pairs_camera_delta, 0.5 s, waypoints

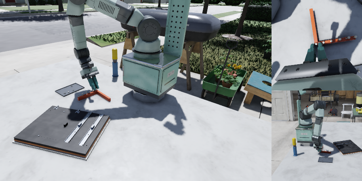R -245 -17 1040, 33 93 12, -70 33 -63, 13. Camera 527, 3 -88 -48

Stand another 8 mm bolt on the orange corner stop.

position x=+0 y=-12 z=-6
